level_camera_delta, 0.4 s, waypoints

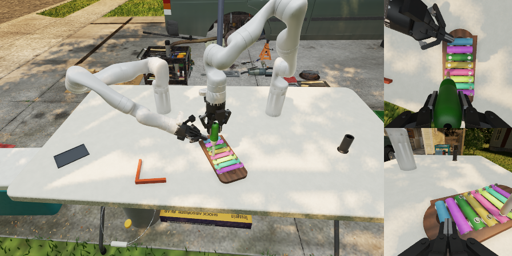R 30 746 857, 89 46 -1, -1 0 -100, 0. L 74 599 742, -1 100 1, 94 1 33, 36. Camera 790, -2 62 78, 100 3 0

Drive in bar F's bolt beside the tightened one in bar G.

R499506499500500501500 L500505500500500500490
